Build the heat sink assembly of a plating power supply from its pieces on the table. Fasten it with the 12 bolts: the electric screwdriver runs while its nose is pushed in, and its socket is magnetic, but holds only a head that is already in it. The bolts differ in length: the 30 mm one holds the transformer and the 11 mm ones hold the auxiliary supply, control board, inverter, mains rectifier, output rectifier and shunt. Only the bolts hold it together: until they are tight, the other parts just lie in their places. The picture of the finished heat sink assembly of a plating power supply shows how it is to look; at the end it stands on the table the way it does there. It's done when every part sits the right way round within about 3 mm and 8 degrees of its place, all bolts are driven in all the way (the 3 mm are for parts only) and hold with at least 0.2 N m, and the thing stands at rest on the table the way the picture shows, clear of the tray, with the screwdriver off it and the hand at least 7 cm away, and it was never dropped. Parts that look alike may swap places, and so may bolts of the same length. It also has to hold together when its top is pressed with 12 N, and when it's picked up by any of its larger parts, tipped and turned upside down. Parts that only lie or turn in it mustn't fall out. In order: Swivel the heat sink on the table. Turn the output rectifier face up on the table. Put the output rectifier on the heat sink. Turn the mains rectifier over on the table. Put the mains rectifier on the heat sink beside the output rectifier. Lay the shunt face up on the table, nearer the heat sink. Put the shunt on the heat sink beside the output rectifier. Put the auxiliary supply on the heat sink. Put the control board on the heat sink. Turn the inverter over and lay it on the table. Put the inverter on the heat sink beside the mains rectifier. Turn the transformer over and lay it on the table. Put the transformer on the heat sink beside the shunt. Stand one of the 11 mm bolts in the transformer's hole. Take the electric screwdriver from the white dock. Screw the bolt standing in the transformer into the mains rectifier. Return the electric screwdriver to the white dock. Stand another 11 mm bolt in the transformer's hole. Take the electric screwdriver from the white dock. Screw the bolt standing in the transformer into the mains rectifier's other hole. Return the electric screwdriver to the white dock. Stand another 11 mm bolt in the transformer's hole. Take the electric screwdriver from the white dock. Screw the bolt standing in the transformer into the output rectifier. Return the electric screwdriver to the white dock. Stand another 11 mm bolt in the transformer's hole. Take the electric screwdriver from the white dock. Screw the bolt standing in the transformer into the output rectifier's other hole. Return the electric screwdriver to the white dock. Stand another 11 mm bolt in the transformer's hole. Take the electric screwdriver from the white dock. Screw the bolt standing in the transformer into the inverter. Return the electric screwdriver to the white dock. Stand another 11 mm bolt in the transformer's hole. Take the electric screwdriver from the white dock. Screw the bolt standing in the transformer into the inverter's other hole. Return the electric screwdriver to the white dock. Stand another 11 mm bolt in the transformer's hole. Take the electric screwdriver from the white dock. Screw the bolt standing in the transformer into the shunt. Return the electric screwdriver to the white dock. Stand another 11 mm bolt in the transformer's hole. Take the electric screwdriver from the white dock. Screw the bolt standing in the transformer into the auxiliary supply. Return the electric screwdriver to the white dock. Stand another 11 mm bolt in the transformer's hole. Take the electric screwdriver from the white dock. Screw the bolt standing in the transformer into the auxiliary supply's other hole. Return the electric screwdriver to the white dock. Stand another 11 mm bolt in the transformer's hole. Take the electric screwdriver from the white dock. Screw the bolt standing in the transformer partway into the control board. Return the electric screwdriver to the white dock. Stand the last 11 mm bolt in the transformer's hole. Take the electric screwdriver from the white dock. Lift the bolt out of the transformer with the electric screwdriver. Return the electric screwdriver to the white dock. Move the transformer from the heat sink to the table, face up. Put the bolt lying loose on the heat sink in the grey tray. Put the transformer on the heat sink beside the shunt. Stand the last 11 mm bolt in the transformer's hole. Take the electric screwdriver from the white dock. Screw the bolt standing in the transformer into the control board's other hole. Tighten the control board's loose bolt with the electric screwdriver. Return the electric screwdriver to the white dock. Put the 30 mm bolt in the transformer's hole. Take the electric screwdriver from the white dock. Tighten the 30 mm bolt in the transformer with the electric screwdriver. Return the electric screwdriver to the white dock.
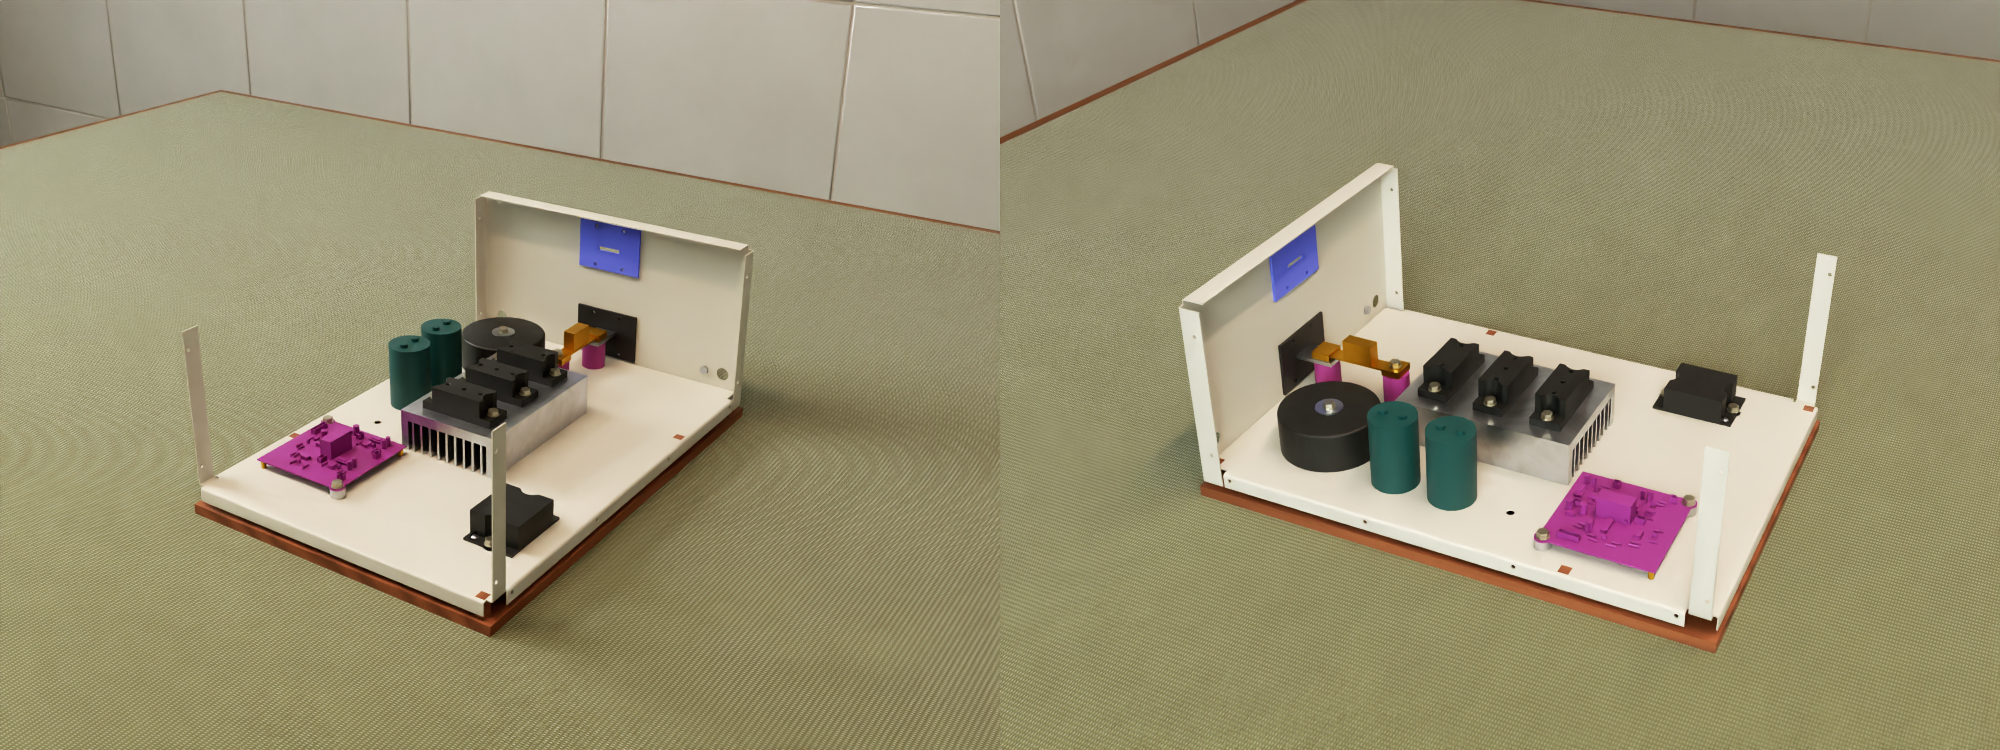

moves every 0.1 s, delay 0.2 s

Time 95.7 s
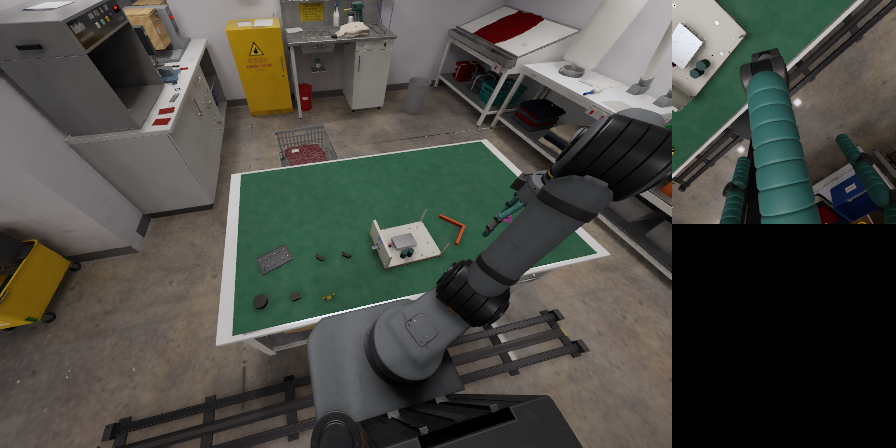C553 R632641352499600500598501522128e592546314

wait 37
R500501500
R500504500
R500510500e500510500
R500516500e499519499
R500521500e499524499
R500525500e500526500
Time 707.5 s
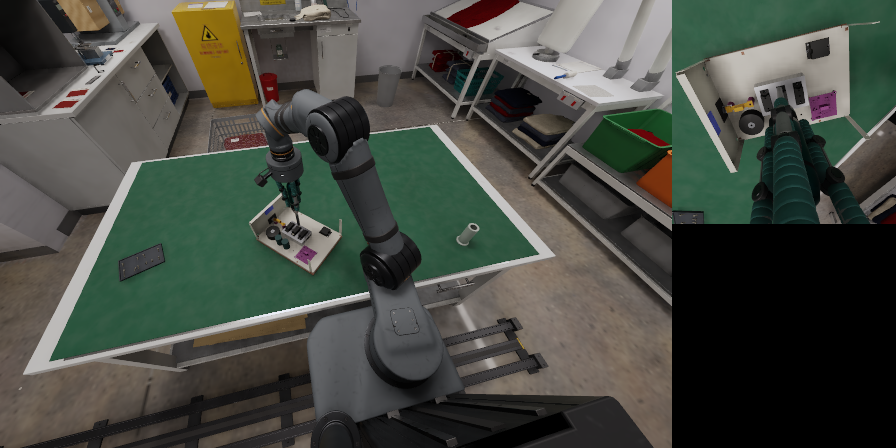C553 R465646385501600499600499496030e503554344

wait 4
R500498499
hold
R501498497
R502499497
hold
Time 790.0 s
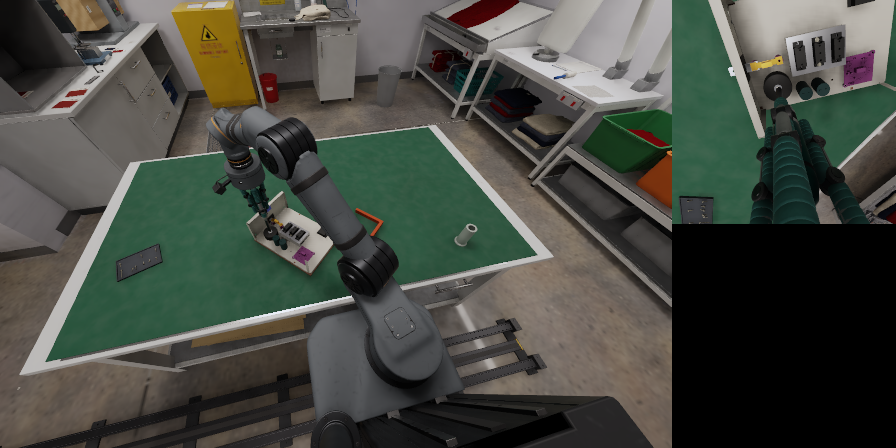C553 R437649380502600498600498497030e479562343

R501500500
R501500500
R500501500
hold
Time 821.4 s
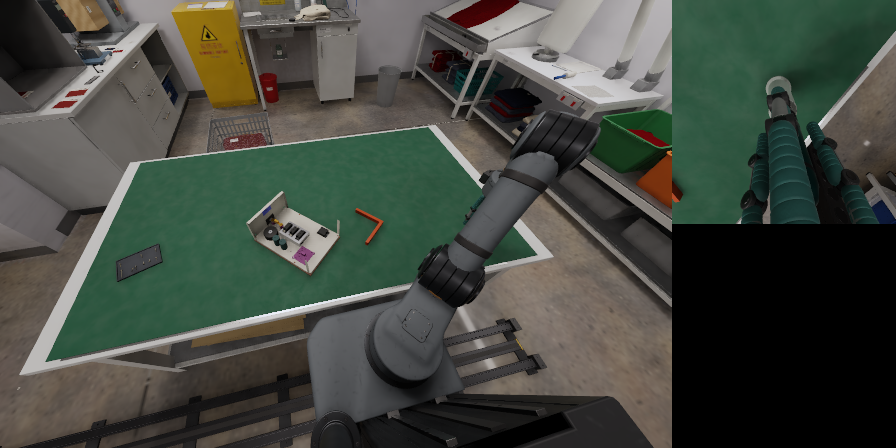C553 R628659375501600499600499496058e593556337

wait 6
R501498500
R501493500
R500485500
R499476500
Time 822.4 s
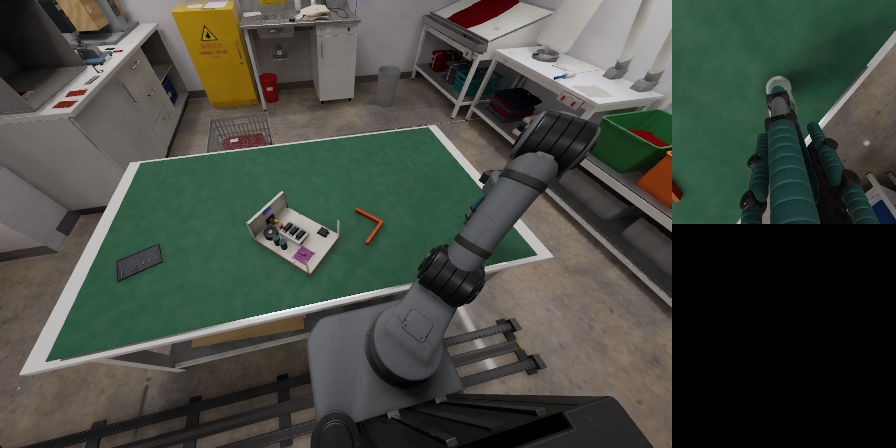C553 R628658375501600499600499496058e593556337

R500466500
R500460500
R499458500500499500500
R494460501499496500500
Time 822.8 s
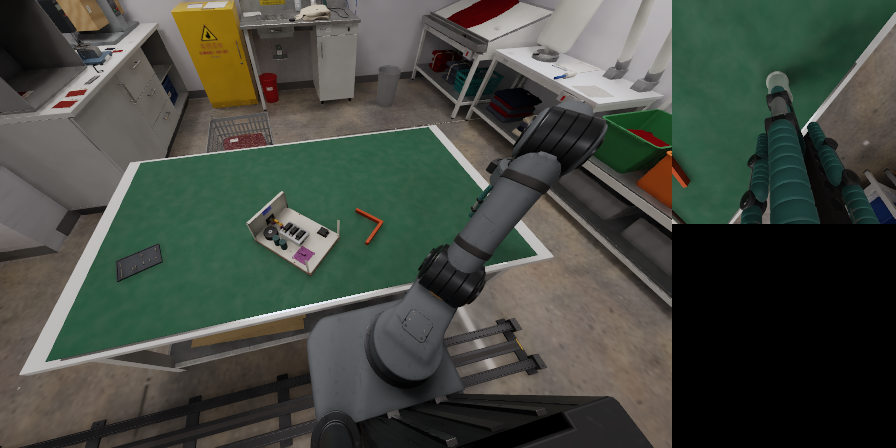C553 R628646375501600500600499496058e591553334

R485464501499492501500
R474471502499488501500
R464480502499482500500
R455488502499478500500
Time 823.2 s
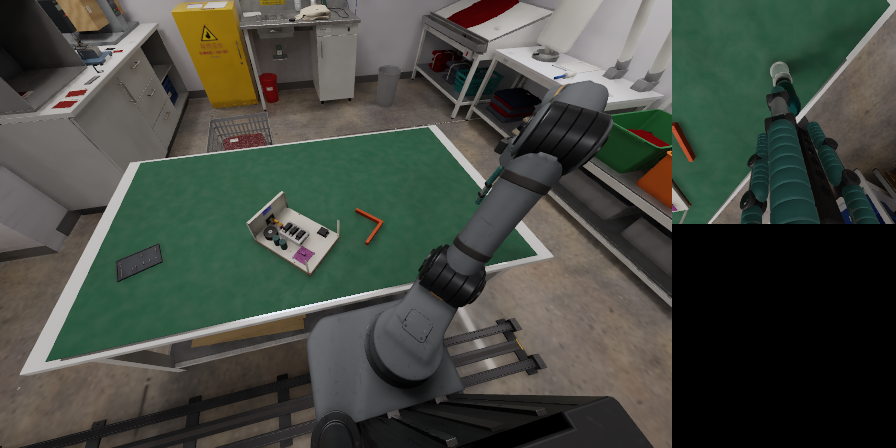C553 R624629375501600500600499504058e586549331

R451495502499475501500
R449499502499474501500
R450500502499475501500e479493490
R449500503499475501500
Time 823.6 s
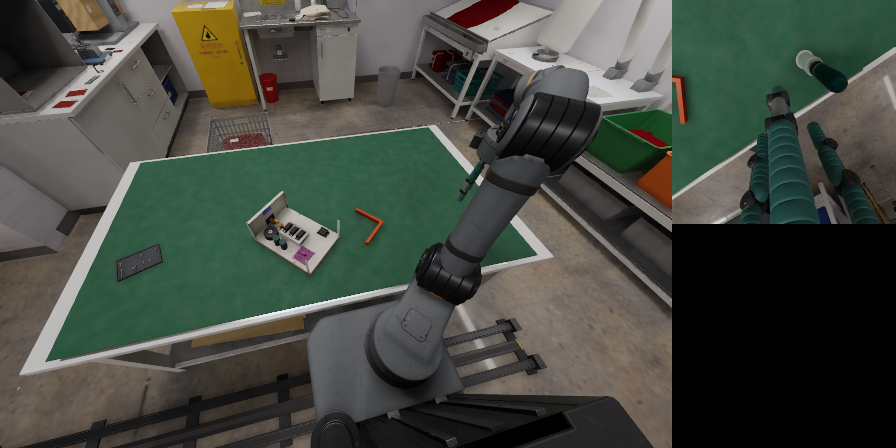C553 R604625376501600500593499538058e575544326

R450500503499475501500
R449501503499475501500
R450503502499475501500
R454505502499476501500
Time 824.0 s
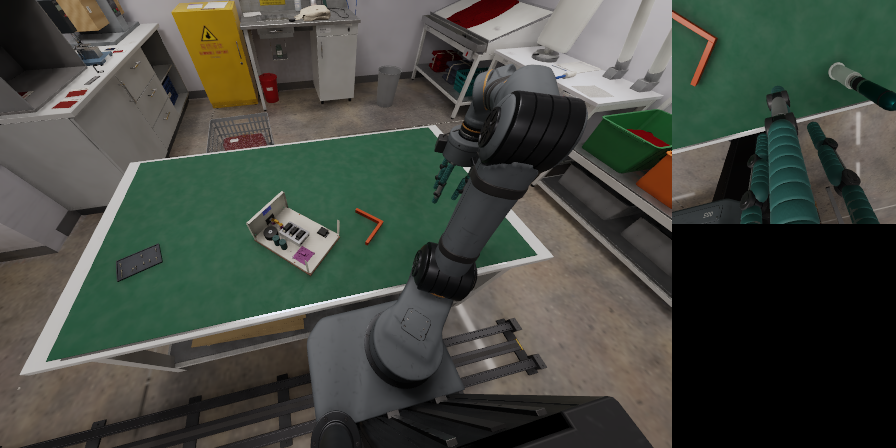C553 R582625377502600499571499570058e565541322

R458508502499479501500
R466510502499483501500
R477509501500489501500
R487506500500494501500
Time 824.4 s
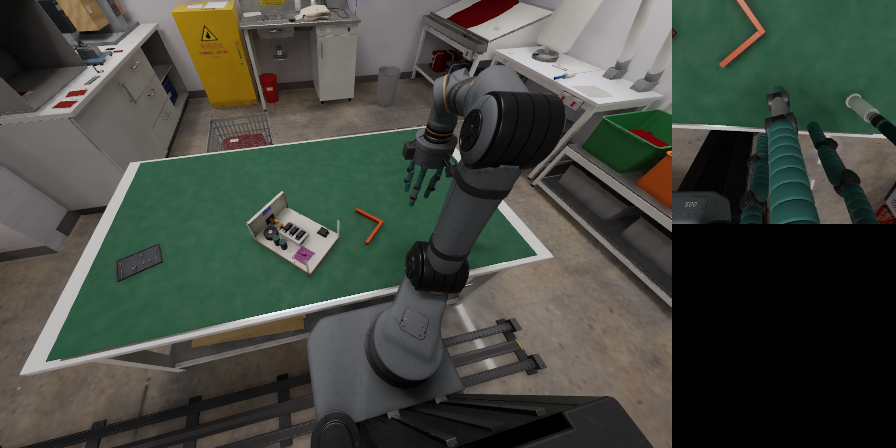C553 R563628377502600499544500590058e557540321

R495503500
hold
hold
hold
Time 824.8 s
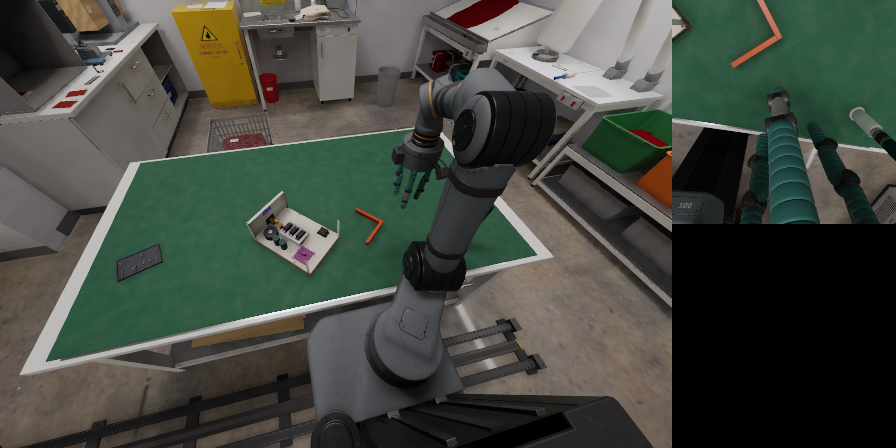C553 R558630378501600499536501593058e555540322

hold
B500505500
B500512500
B500522500
B500530500
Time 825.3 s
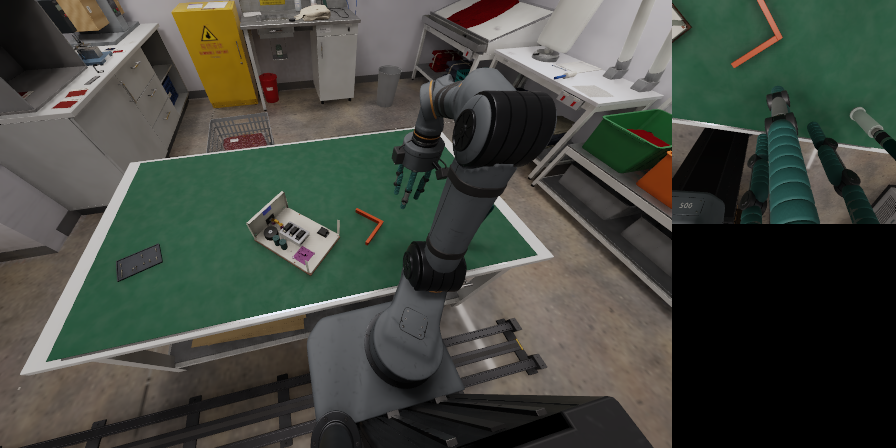C553 R558630378501600499536501593058e555540322

B500539501
B500546501
B501552501
B501557500
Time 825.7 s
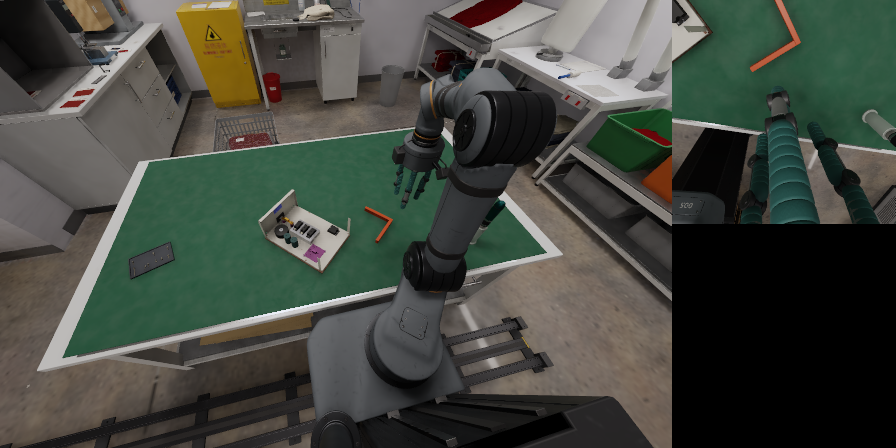C553 R558630378501600499536501593058e555540322

B500561500
B500565501
B501568501
B501569501
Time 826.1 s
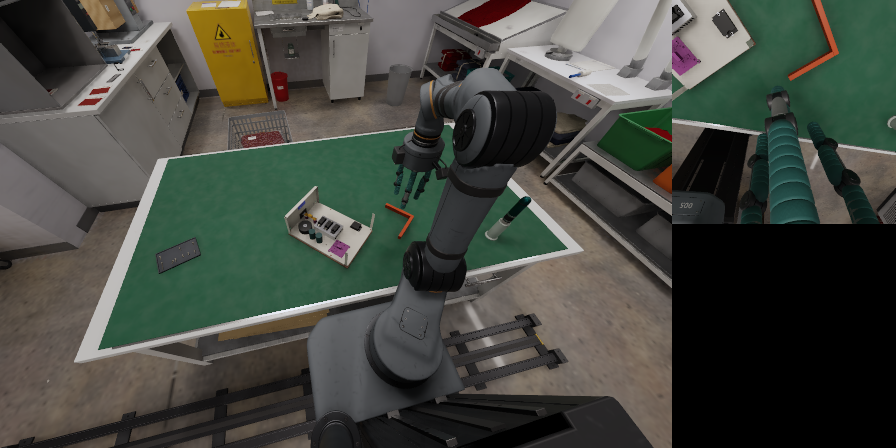C553 R558630378501600499536501593058e555540322

B501568501
B501567501
B500565500
B501562500
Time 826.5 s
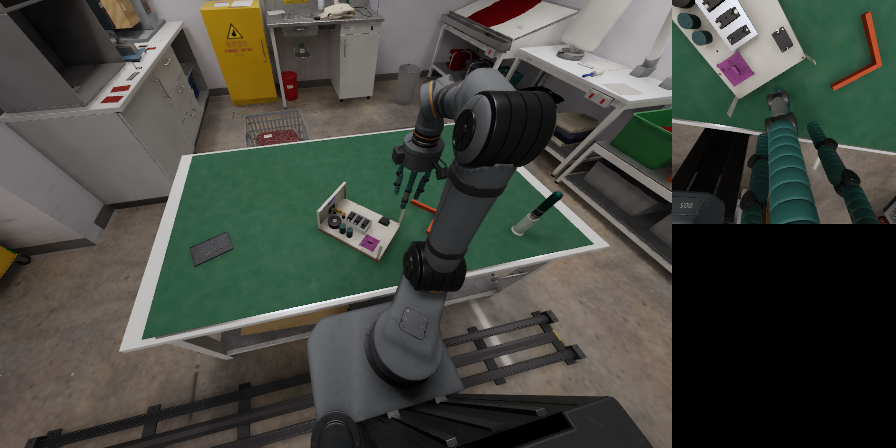C553 R558630378501600499536501593058e556540322

B501557501
B500551501
B501544500
B501537500
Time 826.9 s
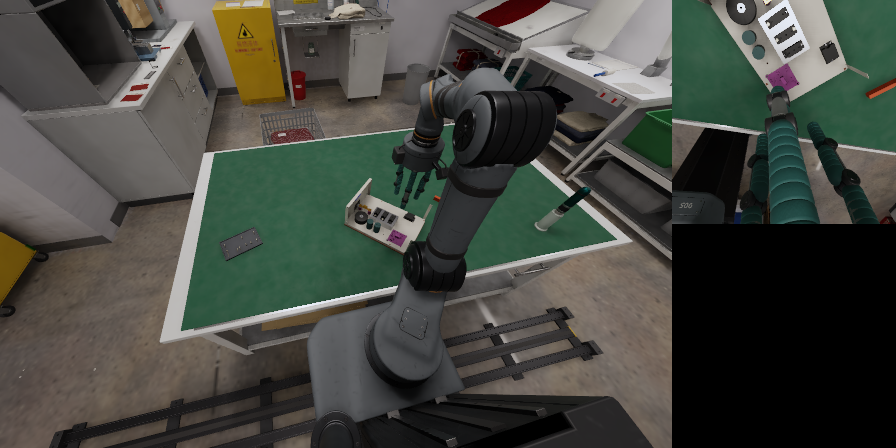C553 R558630378501600499536501593058e553540321

B500530500
B500521500
B501512500
hold
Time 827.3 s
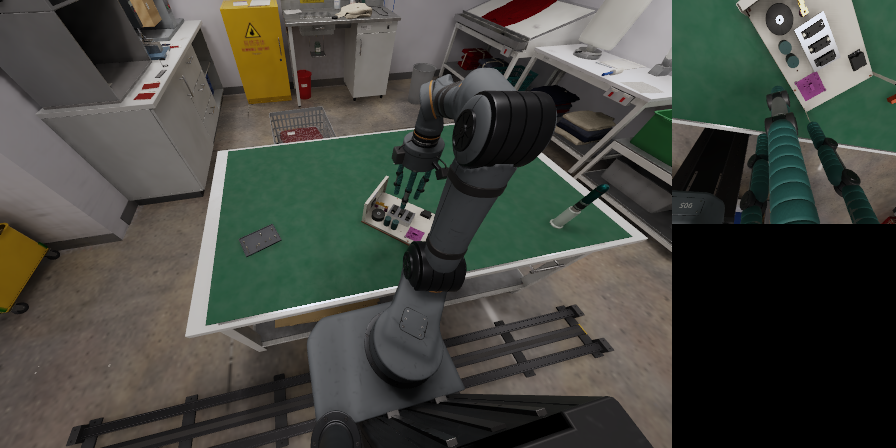C553 R558630378501600499536501593058e556540322

hold
hold
hold
hold
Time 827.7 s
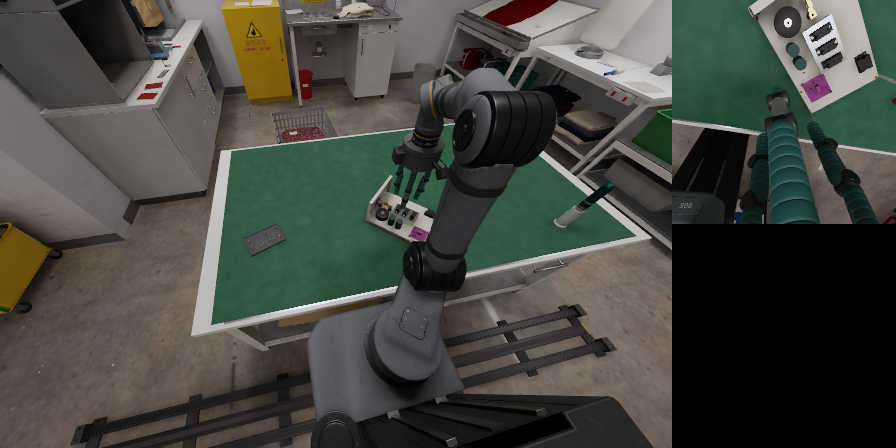C553 R558630378501600499536501593058e555540322

hold
hold
hold
hold
hold
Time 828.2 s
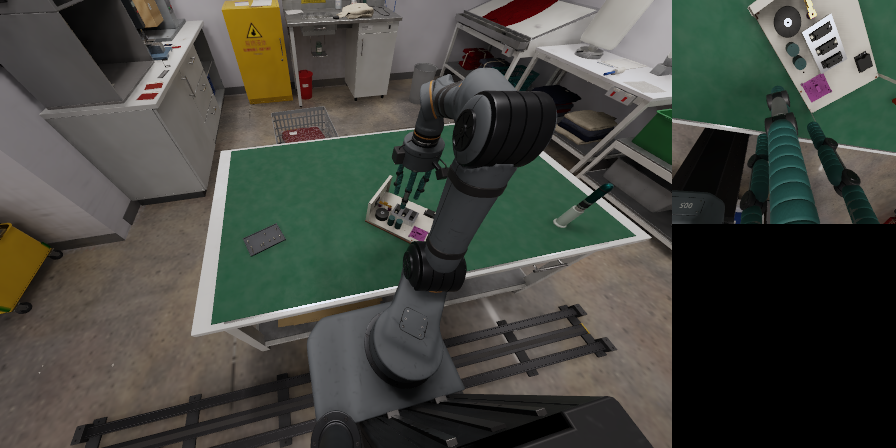C553 R558630378501600499536501593058e555540322

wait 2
R499500500500500500476
R494502500
R488505500
R476510501
R464514502501500501500
R456517503
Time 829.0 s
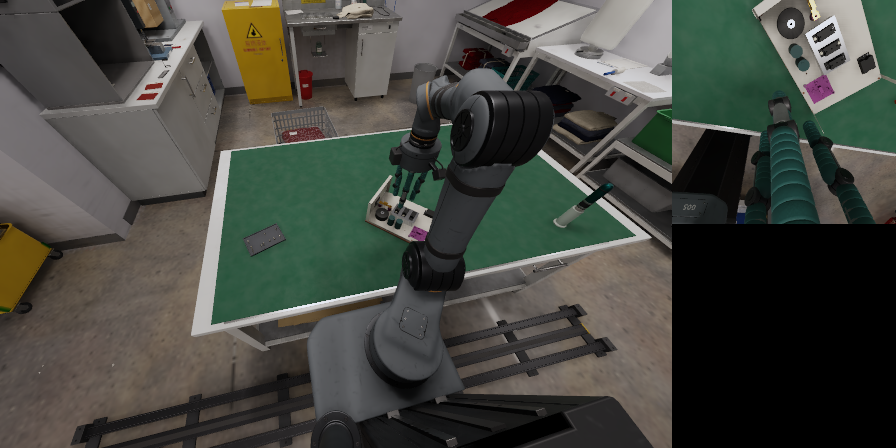C553 R555631378501600499536501593042e554540322

R453519503502500501500
R452519503
R451519502502500502500
R451519502
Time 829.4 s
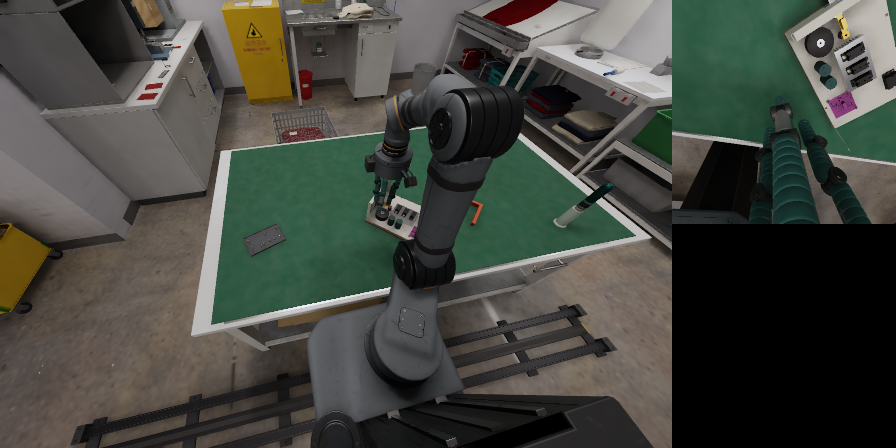C553 R537638379500600500537500593034e547541326

R452519502
R451519502501500502500
R451519503502500502500
R452519503502500502500
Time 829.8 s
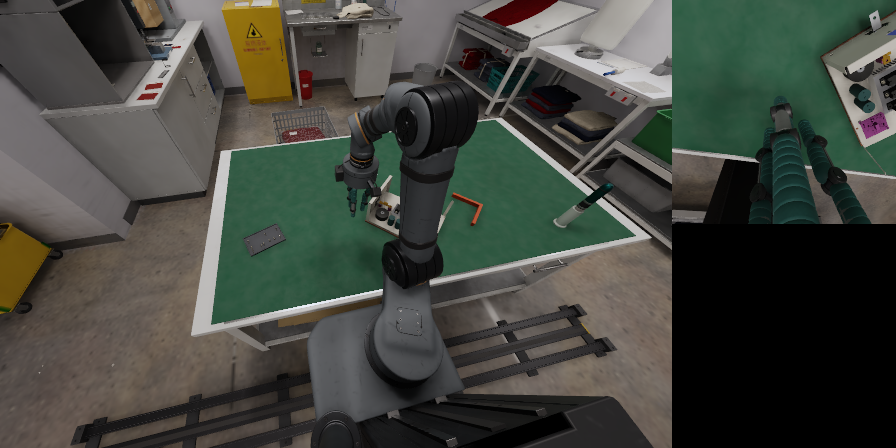C553 R516647379499600501537499593034e535542332

R452519503502500502500
R452519504502500502500
R452518504
R452518503502500502500
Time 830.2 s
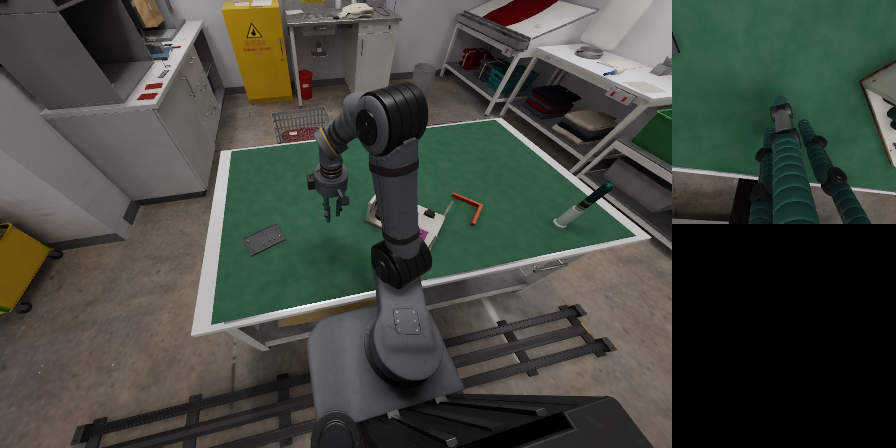C553 R495656380498600503537498593034e521546339

R451519504
R451519504502500502500
R452520504
R452520503502499502500
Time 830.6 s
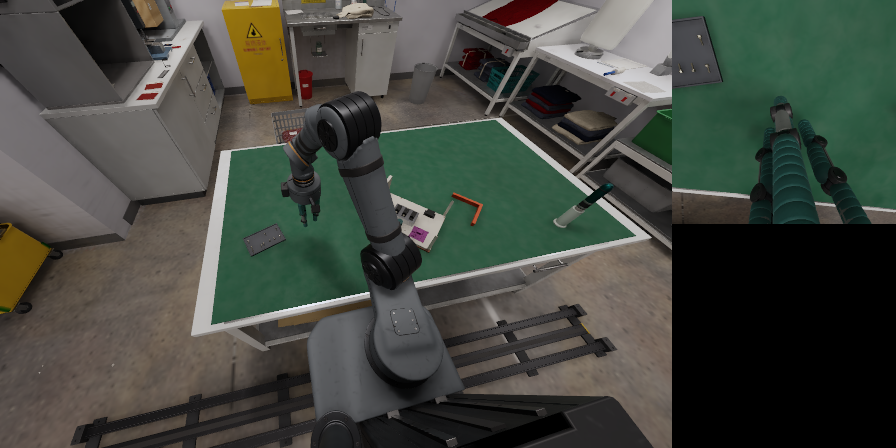C553 R473664382496600504537497593034e505552344

R452519503502499502500
R452519503502500502500
R453519504502500502500
R455518504502500502500
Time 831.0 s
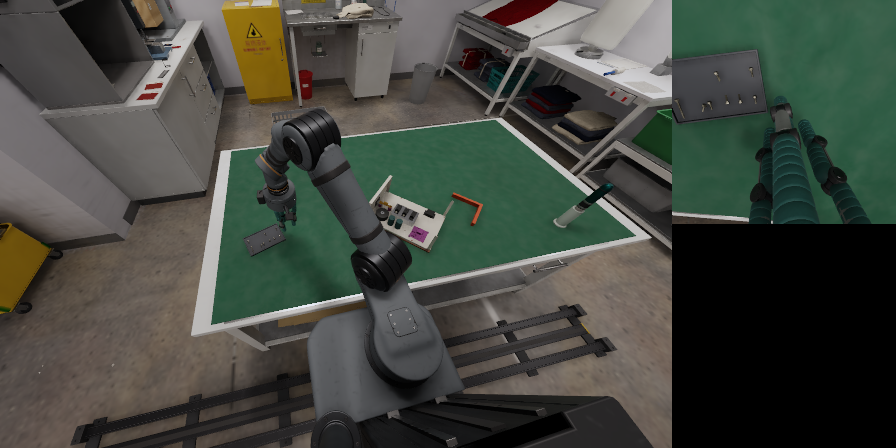C553 R452673383495600506537496593034e488561347

R459516504502500502500
R470512504
R481507503
R492502503
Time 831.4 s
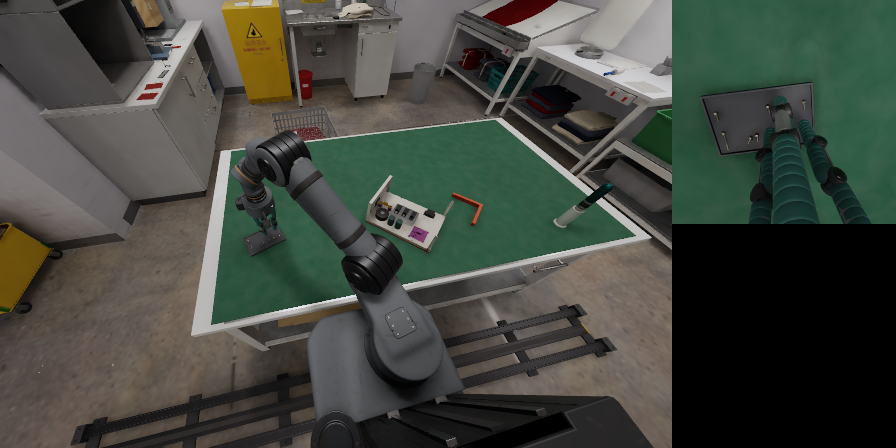C553 R433681384494600508537495593034e474573348

R498500502501500501500
hold
hold
hold
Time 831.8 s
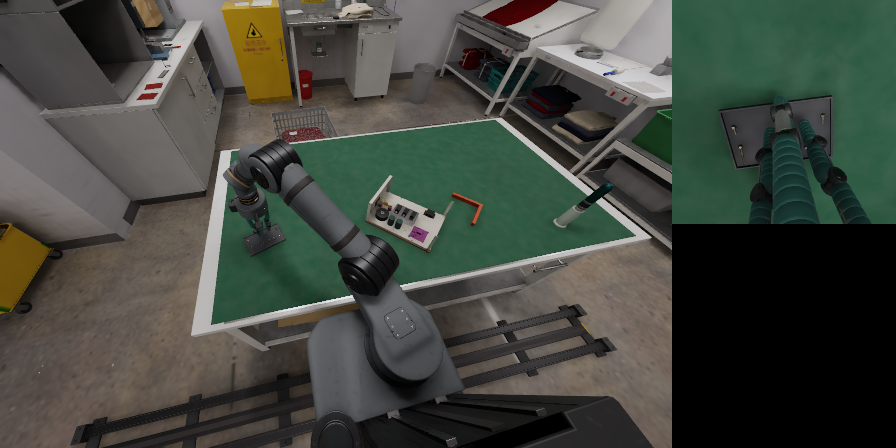C553 R427683384493599509537495593034e470576348

hold
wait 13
R500500500500500500480
hold
R500501500500501500500
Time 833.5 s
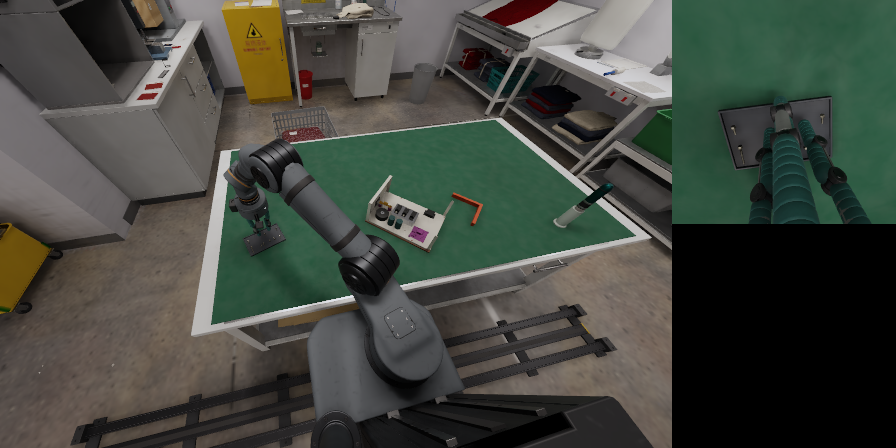C553 R427683385493599509537495593034e471576348

R500502500500502500500
R500504500500503500500
R501505500500503500500
R501504500500503500500
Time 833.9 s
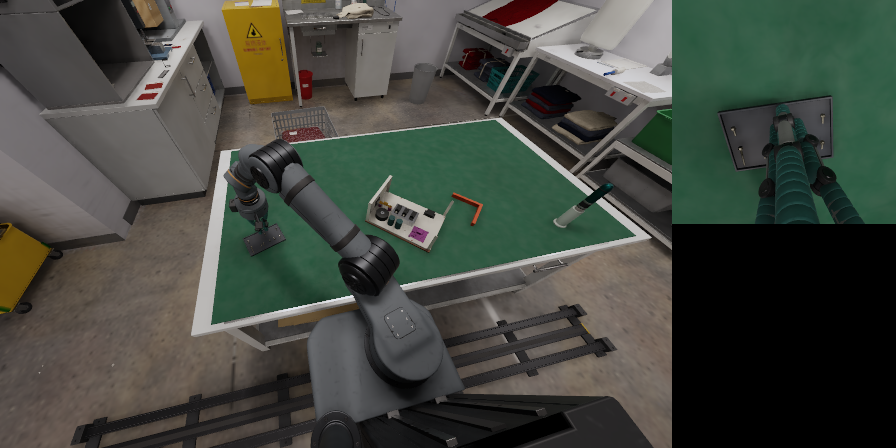C553 R427684385493599509539495592014e470576348

R500504500500502500500
R500505500500502500500
R500504501
R500503501
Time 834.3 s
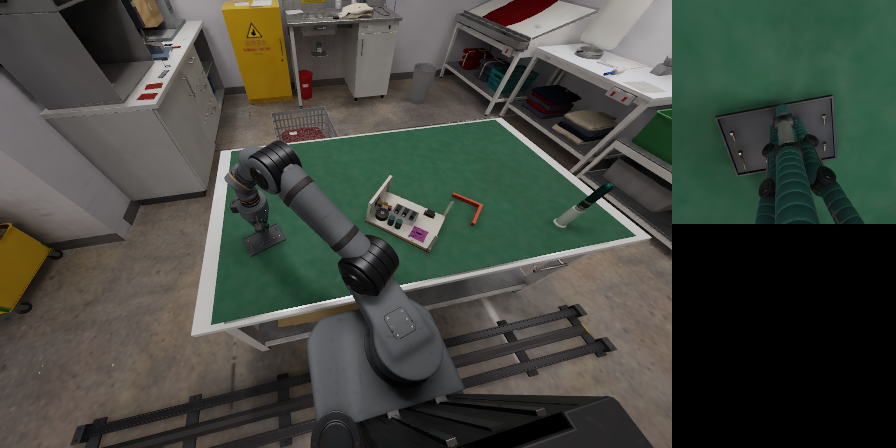C553 R428686384493599509543495590014e470577348

R500502500
R500502500
R500502500
R500502500
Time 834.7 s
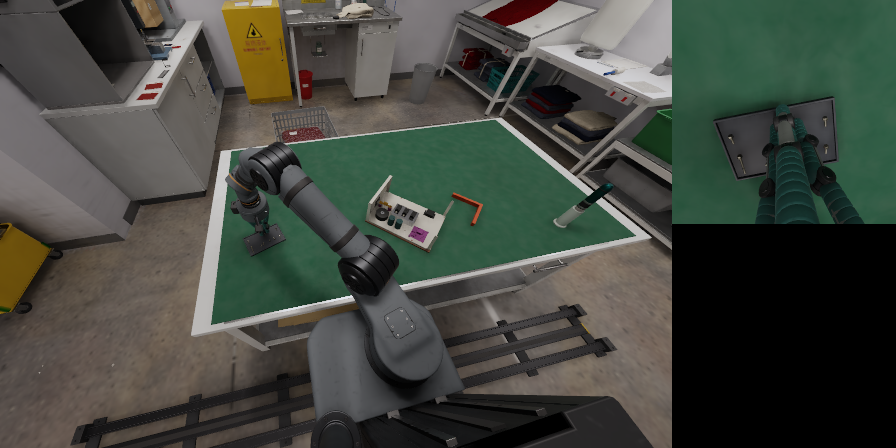C553 R428687385493599509543495590014e469578348

R500502500
R500502500
R500500500
hold
hold
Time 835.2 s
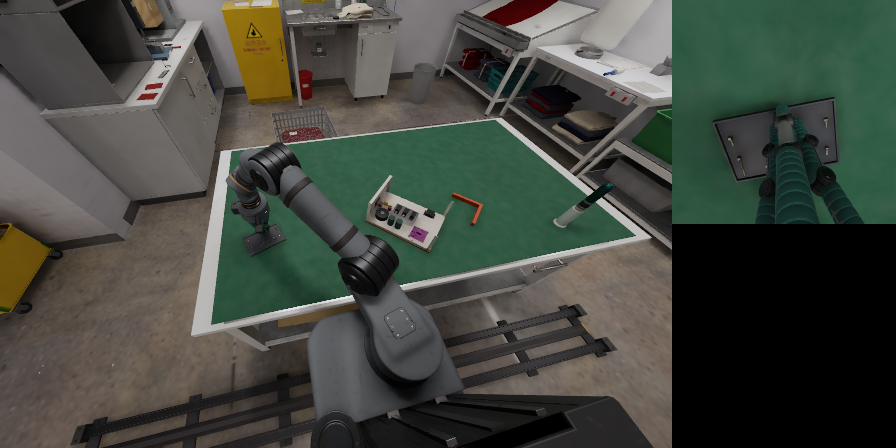C553 R428688385493599509543495590014e469579349

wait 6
R500500500500500500493
hold
hold
hold
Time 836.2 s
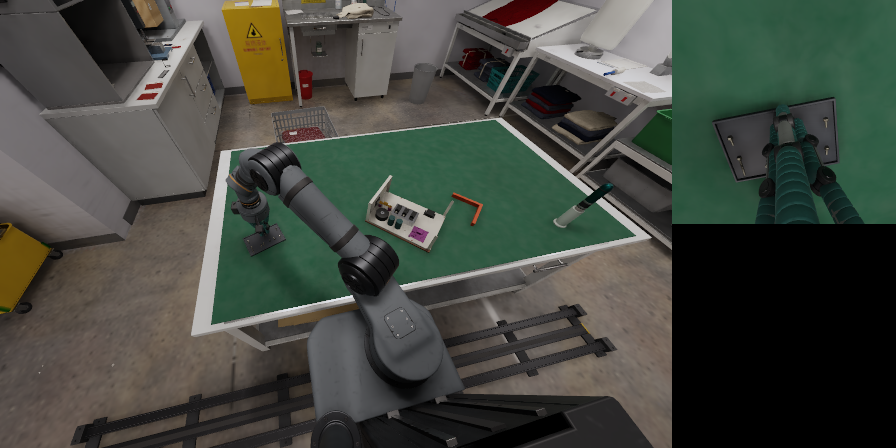C553 R428688385493599509543495590013e469579349

hold
R500500500500500500497
hold
hold
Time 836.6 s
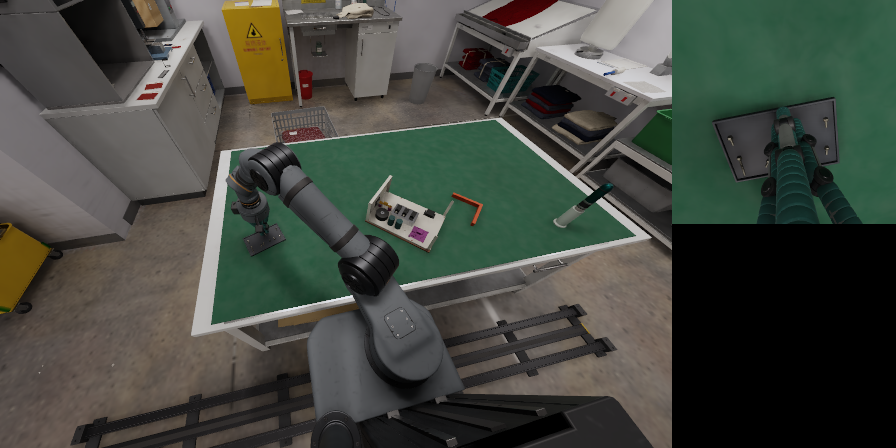C553 R428688385493599509543495590008e469579349

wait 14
R500499500
R500498500
R501493500500502501500
R501488499500505501500
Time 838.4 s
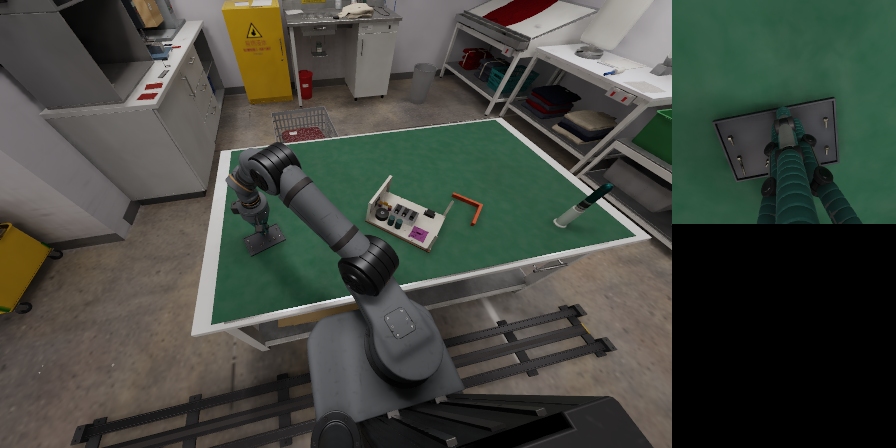C553 R428687385493599509543495590008e469578349

R503479498499512501500
R505472496498521502500
R507465496498529503500
R508461496498535503500
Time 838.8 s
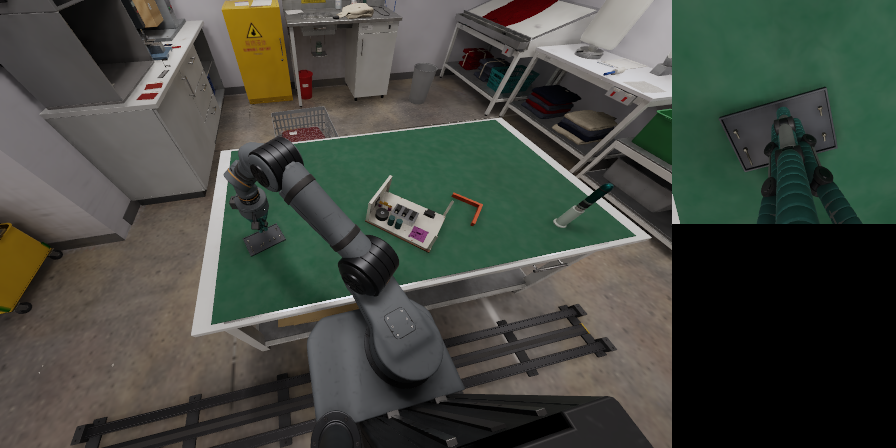C553 R429680384493599509555496583008e471574347

R508460496497539503500
R508460495496540503500
R508462495497537503500
R507466495498533503500
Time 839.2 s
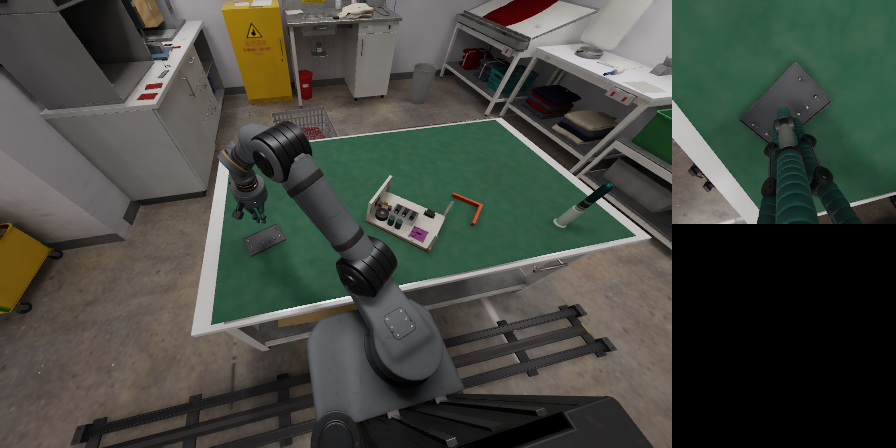C553 R432663382492599510590503543008e477563342

R505475496498525502500
R503484498498516501500
R501492500499508500500
hold
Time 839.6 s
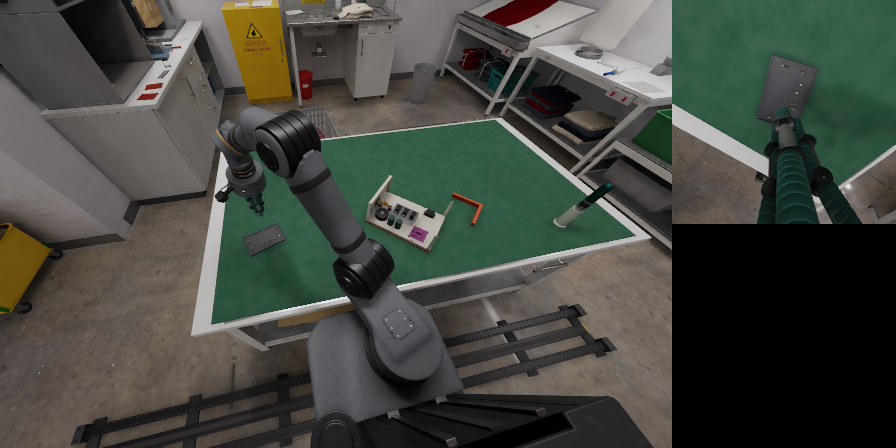C553 R434651381492599510600507502008e481556337

hold
hold
hold
B500499500
B499494500
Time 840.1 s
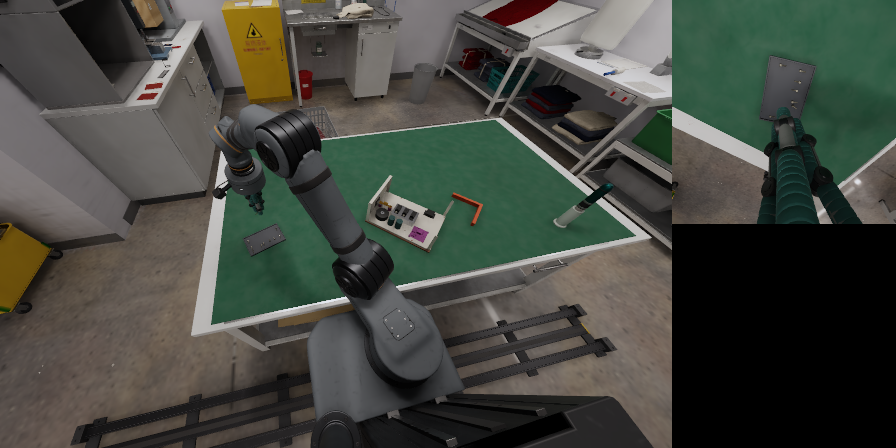C553 R435649380493599510600507495008e482555337

B499485500
B500475500
B500467500
B499459500
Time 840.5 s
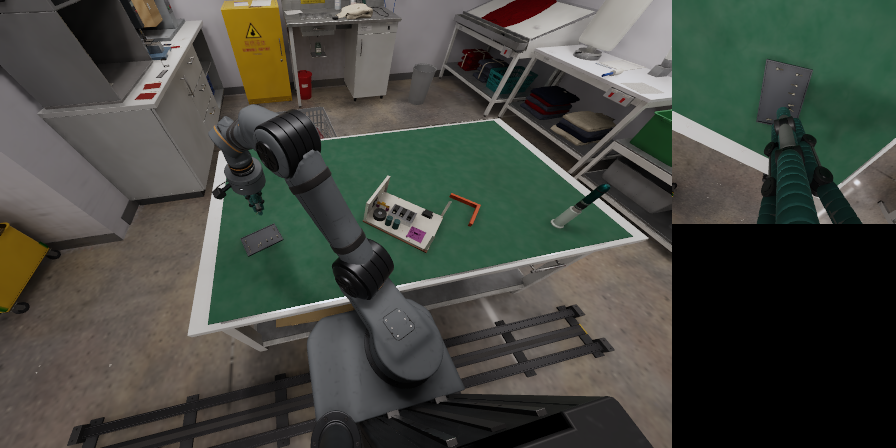C553 R435649380493599510600507495008e481555337

B499452500
B500446500
B499442499
B498438499
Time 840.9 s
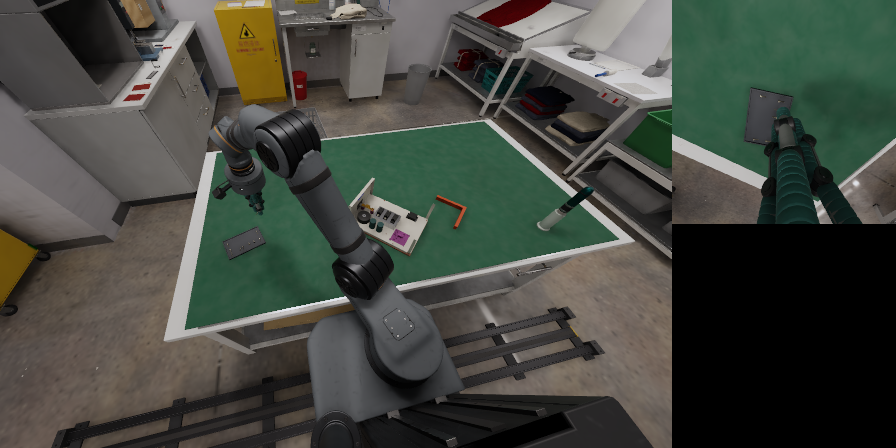C553 R435649380493599510600507495008e479556337

B499434500
B500432500
B499431500
B499432500
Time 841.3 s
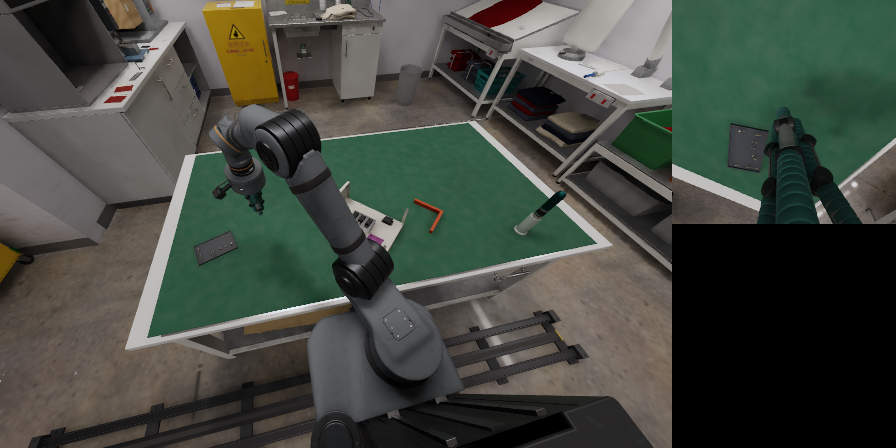C553 R435649380493599510600507495008e478555336

B499433500
B499436500
B499440500
B499445499
